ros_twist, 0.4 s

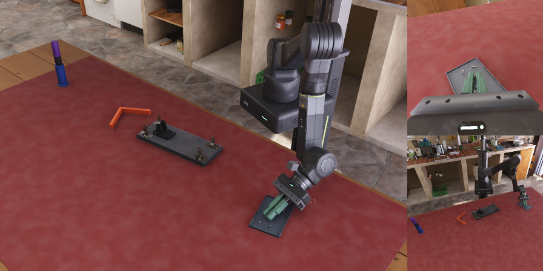R 455 470 18, 85 5 -53, 6 -100 0, 6. Base. Camera 1080 1170 971, -40 -70 -59, -87 50 0

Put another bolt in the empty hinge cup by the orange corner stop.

twist: {linear: {x: -0.031, y: -0.002, z: 0.041}, angular: {x: 0.00, y: 0.00, z: 0.00}}
gripper: {position: 0.000}
cmd_vel: {linear: {x: 0.000, y: 0.000}, angular: {z: 0.000}}
